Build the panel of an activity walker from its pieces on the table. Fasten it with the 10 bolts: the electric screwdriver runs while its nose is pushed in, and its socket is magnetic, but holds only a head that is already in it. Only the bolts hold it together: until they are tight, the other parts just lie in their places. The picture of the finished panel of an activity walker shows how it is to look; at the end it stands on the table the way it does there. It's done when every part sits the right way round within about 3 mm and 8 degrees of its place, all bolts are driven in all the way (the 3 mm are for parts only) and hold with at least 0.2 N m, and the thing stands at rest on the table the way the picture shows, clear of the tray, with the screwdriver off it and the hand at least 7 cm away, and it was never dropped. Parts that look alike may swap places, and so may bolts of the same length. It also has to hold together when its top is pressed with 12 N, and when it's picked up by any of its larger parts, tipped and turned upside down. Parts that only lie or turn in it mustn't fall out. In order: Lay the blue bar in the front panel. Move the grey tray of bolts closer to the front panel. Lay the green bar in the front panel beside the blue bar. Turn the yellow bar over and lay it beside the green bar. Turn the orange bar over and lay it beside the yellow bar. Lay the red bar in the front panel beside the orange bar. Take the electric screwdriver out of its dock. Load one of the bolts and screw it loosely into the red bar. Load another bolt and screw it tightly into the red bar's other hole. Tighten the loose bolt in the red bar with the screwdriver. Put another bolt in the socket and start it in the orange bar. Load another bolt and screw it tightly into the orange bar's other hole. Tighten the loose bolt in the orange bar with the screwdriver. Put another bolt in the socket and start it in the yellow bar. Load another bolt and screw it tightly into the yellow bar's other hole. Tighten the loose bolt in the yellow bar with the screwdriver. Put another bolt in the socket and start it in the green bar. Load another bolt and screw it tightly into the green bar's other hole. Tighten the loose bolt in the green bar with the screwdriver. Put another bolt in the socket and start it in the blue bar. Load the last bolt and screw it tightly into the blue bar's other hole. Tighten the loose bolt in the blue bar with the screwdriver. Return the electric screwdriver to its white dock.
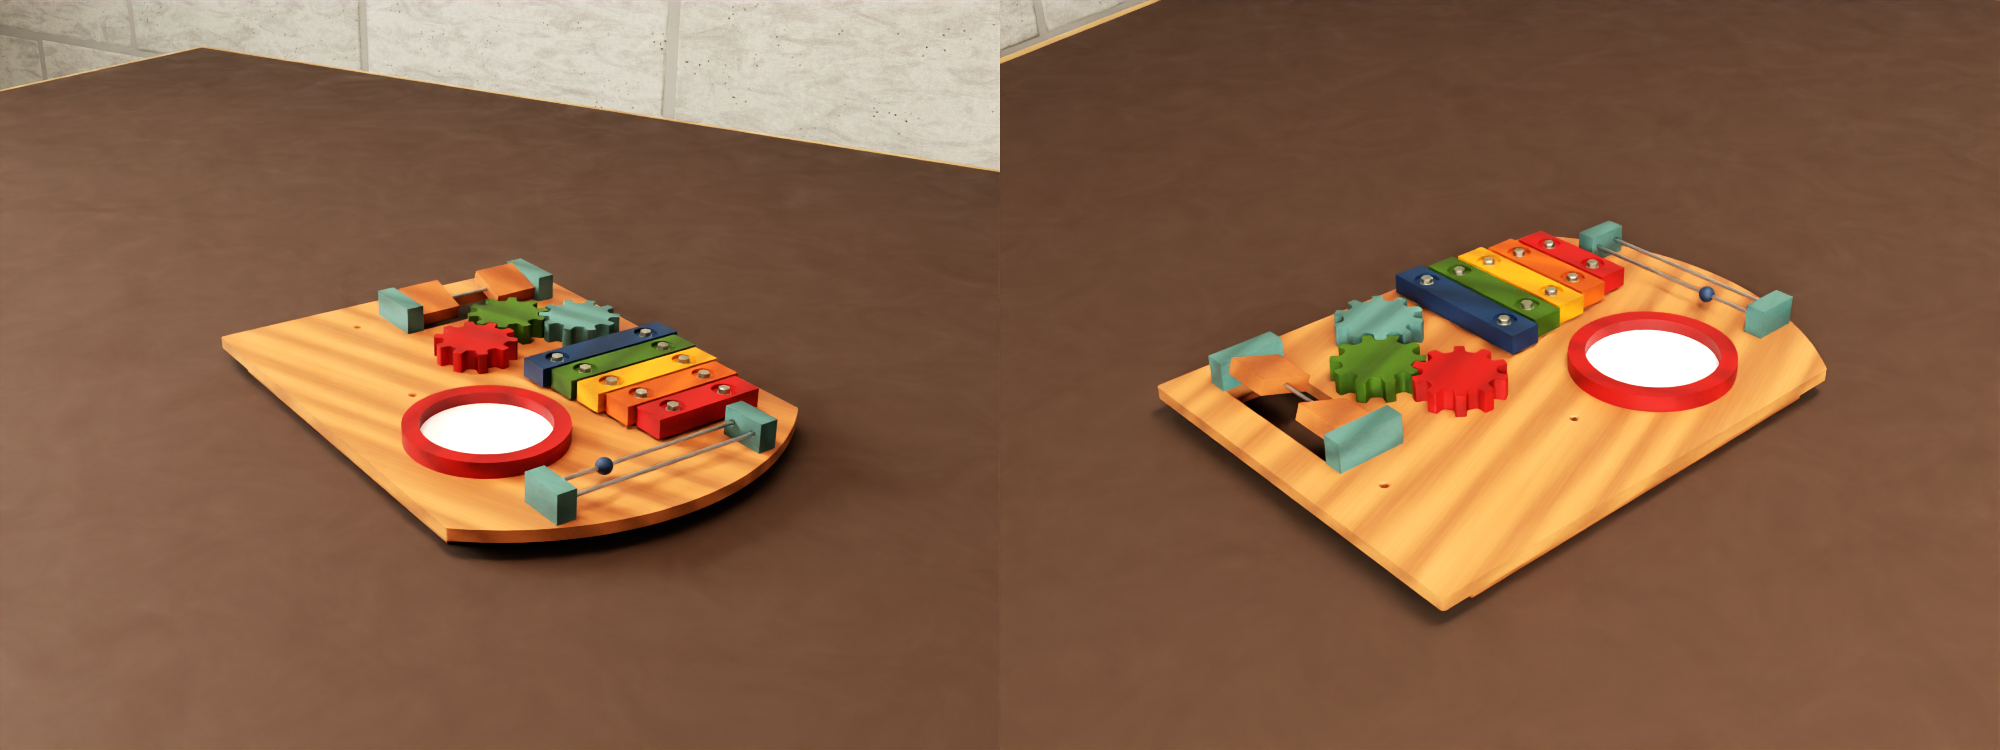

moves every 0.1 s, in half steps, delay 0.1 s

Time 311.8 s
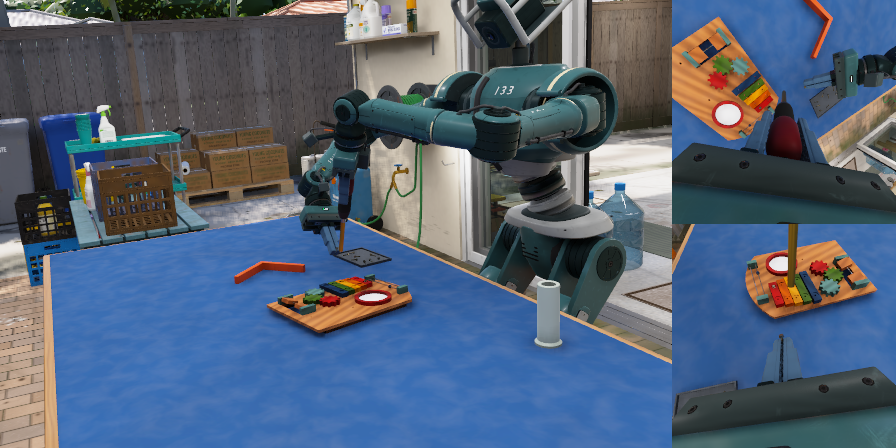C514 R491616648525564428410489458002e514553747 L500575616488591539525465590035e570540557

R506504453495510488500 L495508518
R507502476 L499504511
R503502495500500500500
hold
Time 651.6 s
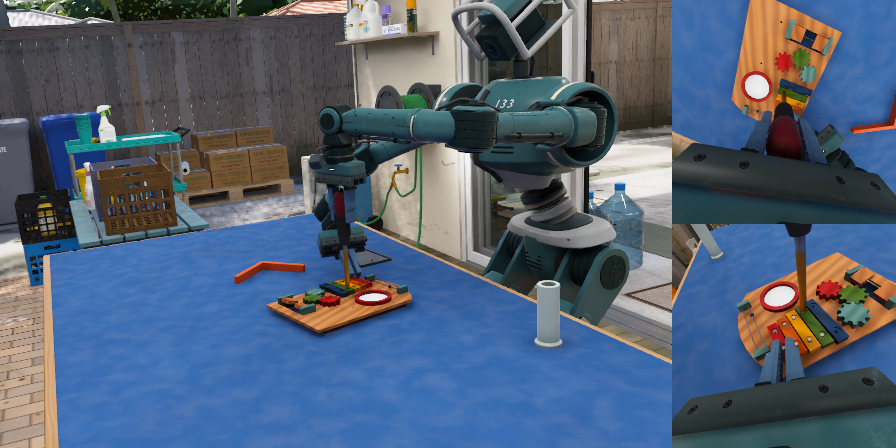C514 R504623624526557422405500468006e513572735 L499586607500600500432500573035e562536568

L496504500
L497504498
L502504497
L504504498
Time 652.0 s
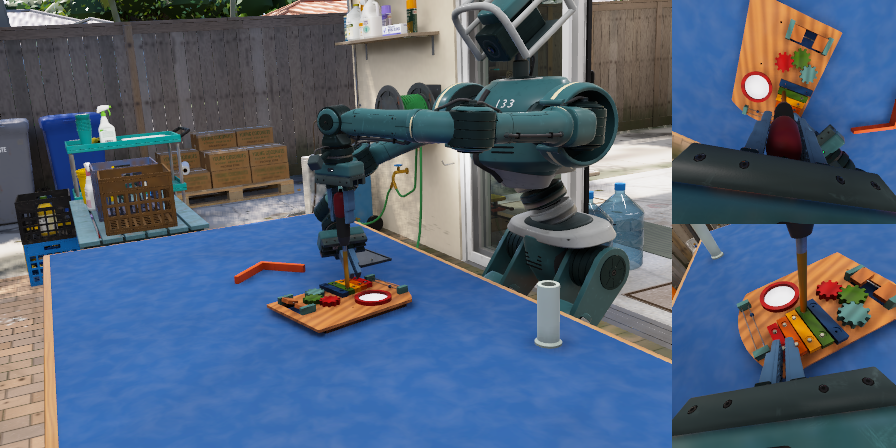C514 R504623624526557422405500468006e513572735 L499586607501600500432500573035e562536568

L504502500
L501502503
L500504504
L497502505
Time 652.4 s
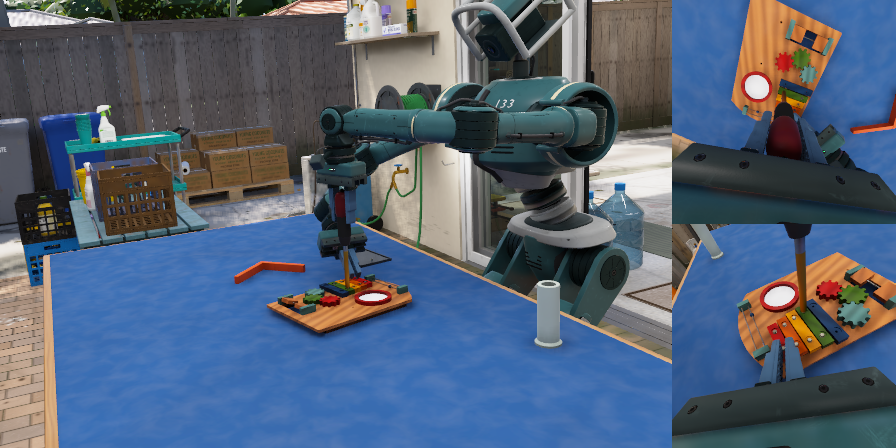C514 R504623624526557422405500468006e513572735 L500586607500600500431500573035e563536567

L494502503
L494502499
L496502495
L499502497
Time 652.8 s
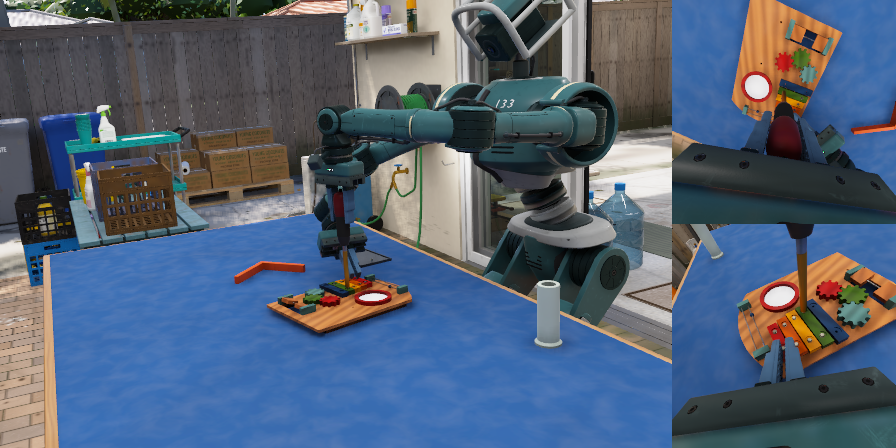C514 R504623624526557422405500468006e513572735 L499586607501600500432501573035e562536569

L500502500
L502502501
hold
hold
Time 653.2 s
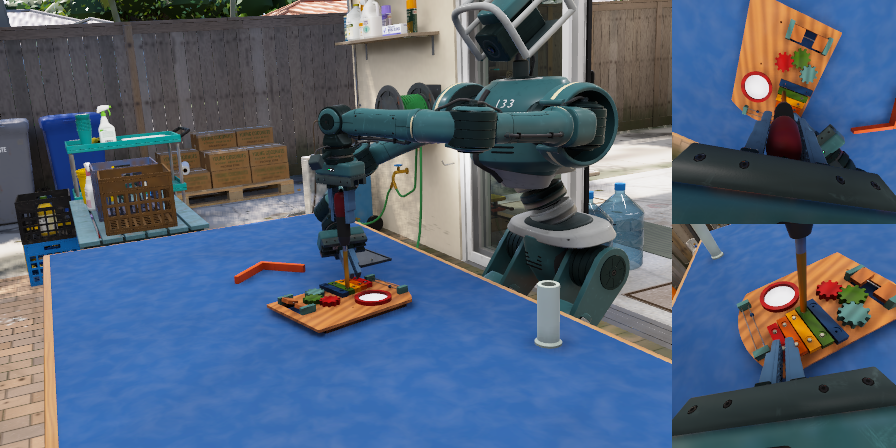C514 R504623624526557422405500468006e513572735 L499586607500600500432500573035e562536568

hold
Le497510501
hold
hold
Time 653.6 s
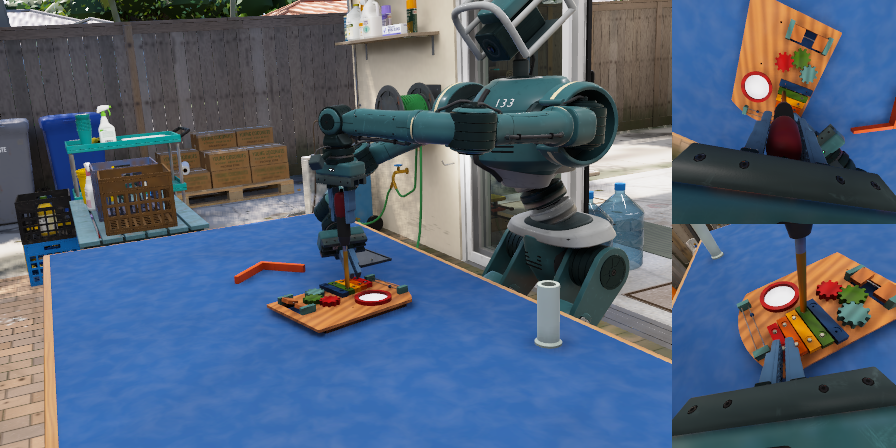C514 R504623624526557422405500468006e513572735 L499586607500600500432500573035e562537568

hold
hold
hold
hold
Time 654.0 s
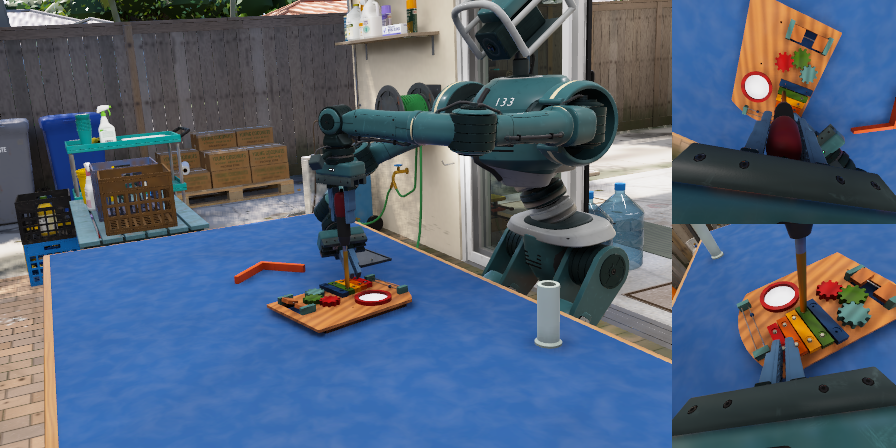C514 R504623624526557422405500468006e513572735 L499586607500600500432500573035e562538568

hold
hold
hold
hold
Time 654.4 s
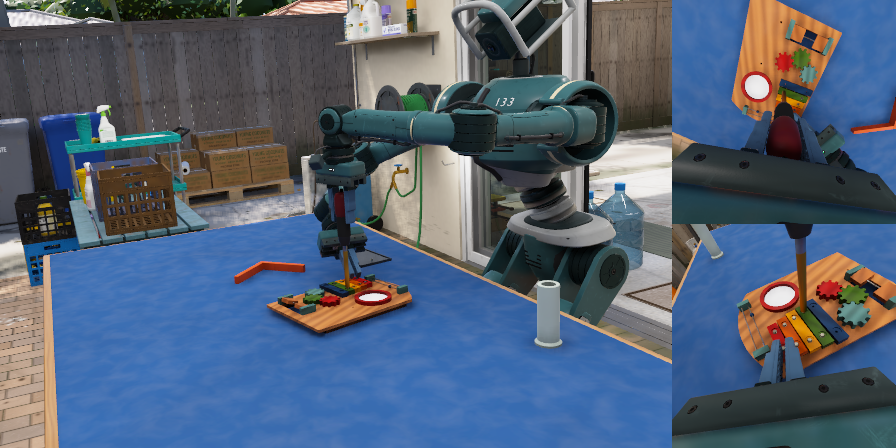C514 R504623624526557422405500468006e513572735 L499586607500600500432500573035e562538568

L498504499
L500508500
L500510500
L500512500
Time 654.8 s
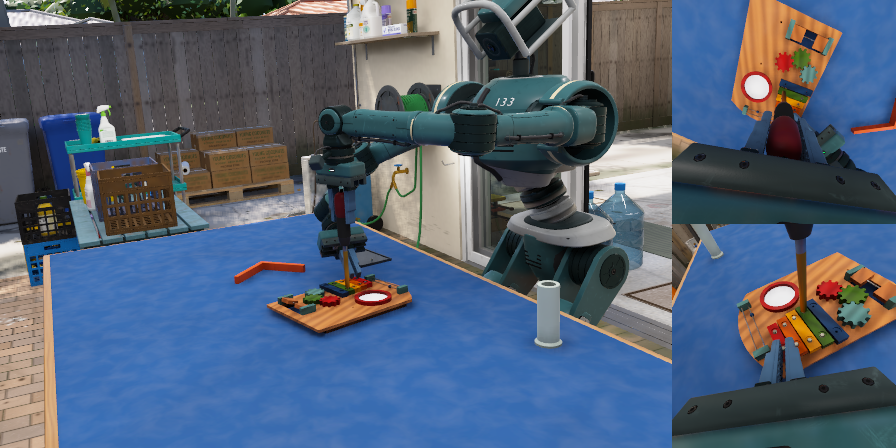C514 R504623624526557422405500468006e513571735 L500587607500600500432500573035e562538568

L498512499
L498512499
hold
hold
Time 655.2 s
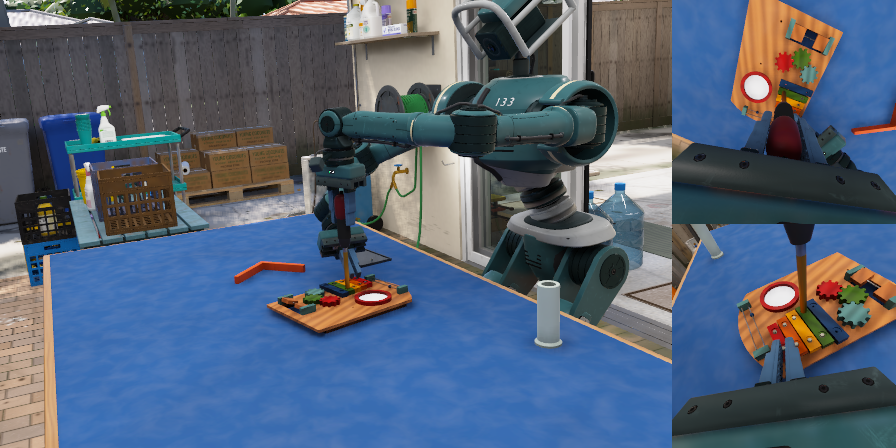C514 R504623624526557422405500468006e513571735 L499587607500600500432500573035e562538568

hold
L498510499
hold
hold
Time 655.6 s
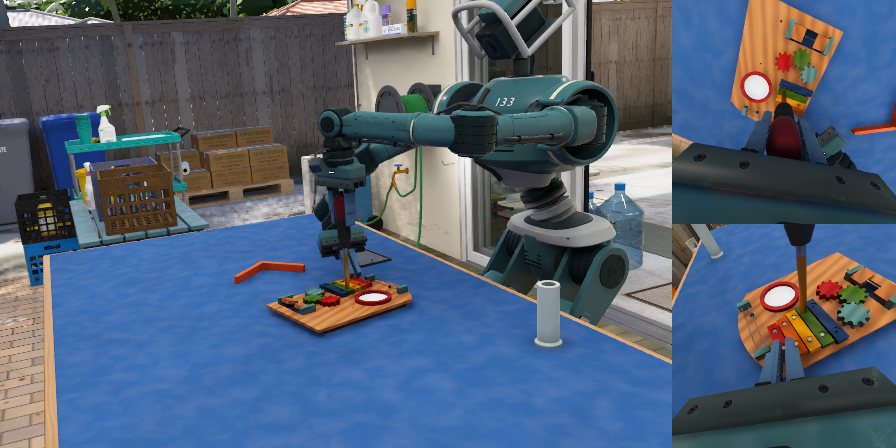C514 R504623624526557422405500468006e513572735 L499588607500600500432500573035e562538568

hold
hold
L498510499
hold
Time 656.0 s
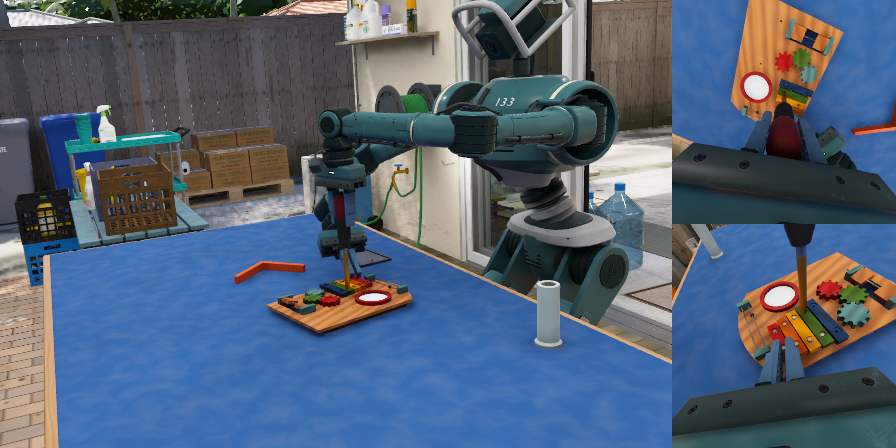C514 R504623624526557422405500468006e513572735 L499588607500600500432500573035e562538568

hold
hold
hold
L498510499
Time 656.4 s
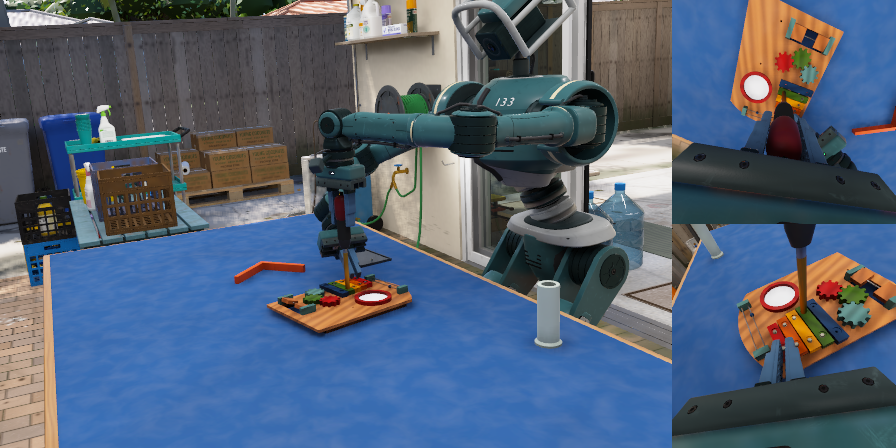C514 R504623624526557422405500468006e513572735 L499588607500600500432500573035e562538568

hold
hold
hold
hold
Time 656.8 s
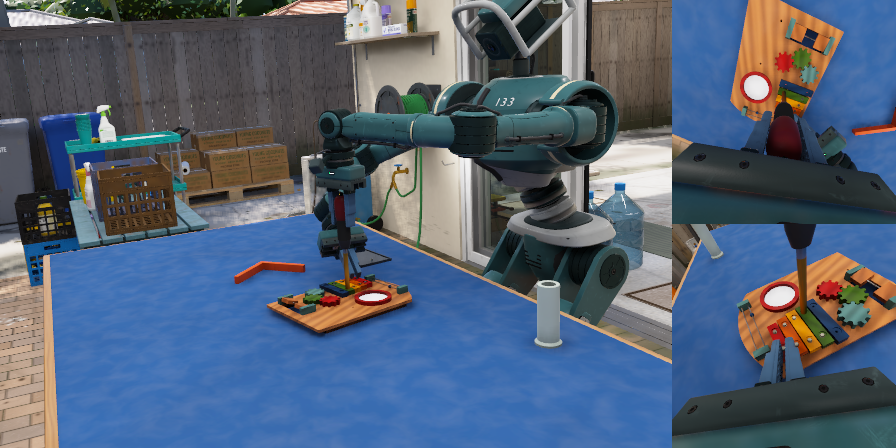C514 R504623624526557422405500468006e513572735 L499588607500600500432500573035e562539568

hold
L500508500
hold
hold
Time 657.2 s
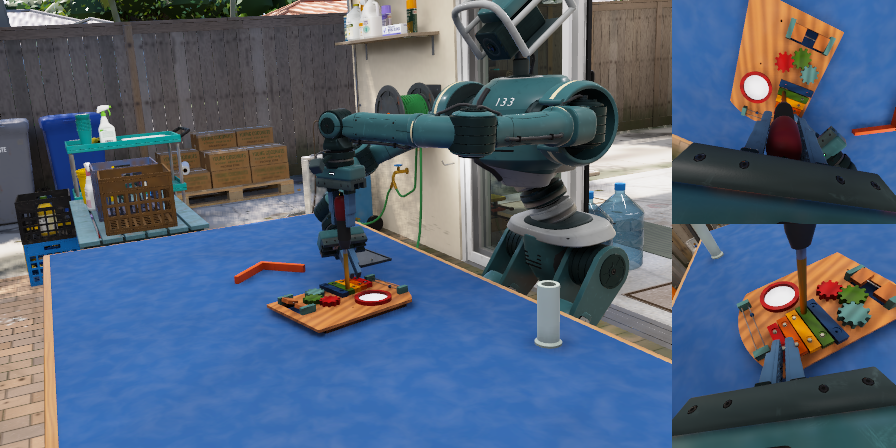C514 R504623624526557422405500468006e513572735 L499588607500600500431500572035e562539568

hold
hold
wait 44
L498502499
L498494499
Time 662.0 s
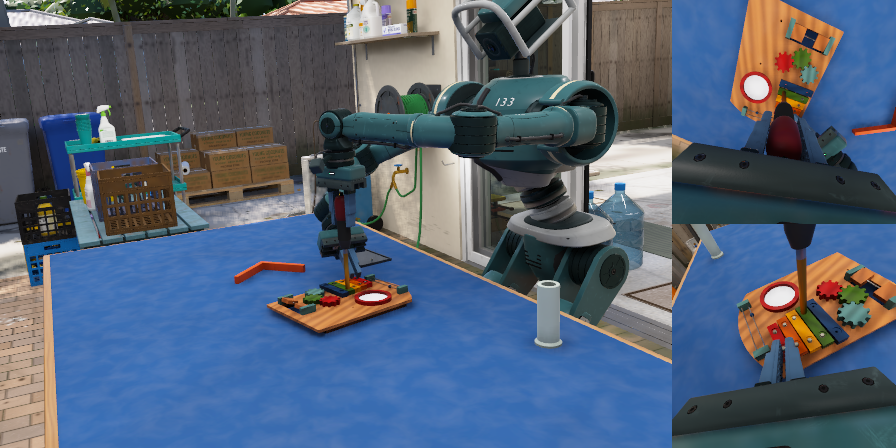C514 R504623624526557422405500468006e513572735 L499588607500600500432500573035e562539568

L500484500
L499472502
R502498505 L499460502
R500478509503500499503 L499462502
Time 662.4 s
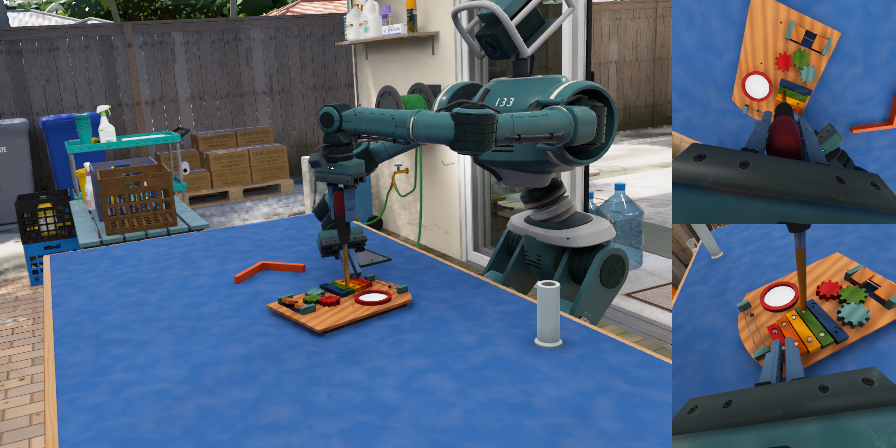C514 R504623624526557422405500468006e513572735 L499584608500600500432500573035e562537568

R493458528502496504500 L499474497
R486448557502492513500 L500486500
R488460569503480527500 L500496500
R498478561505466544500
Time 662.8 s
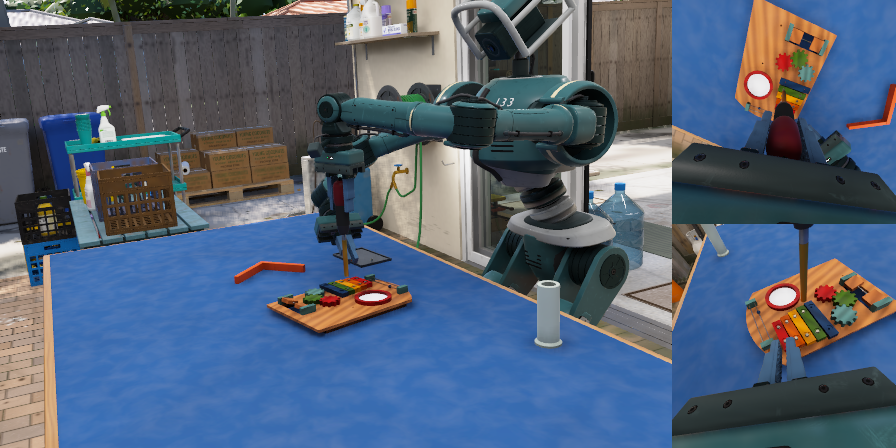C514 R502615632525560424407495465008e514567741 L499580607500600500432500573035e562534568

R506494547507454557500
R511502538509450561500
R512506532510446556500
R511506529511446554500
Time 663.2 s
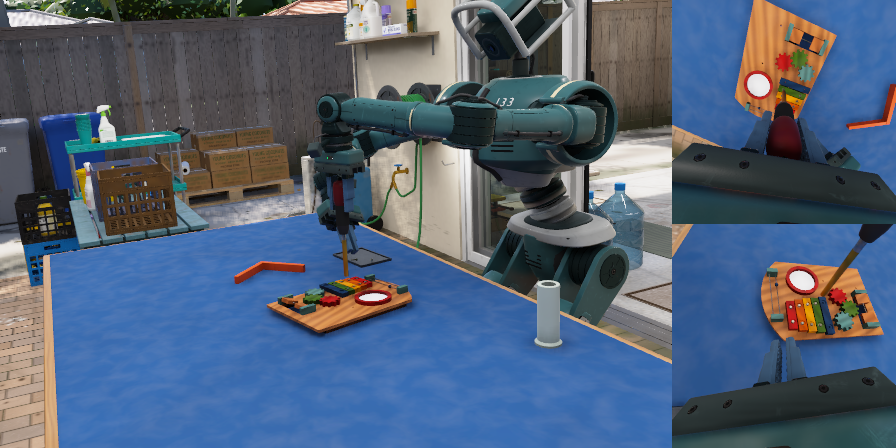C514 R503613642522573435431464437008e515561747 L499580607500600500432500573035e562534568

R511506529510442552500
R510508531512440548500e493478501
R509508533513438546500
R510506531514438545500
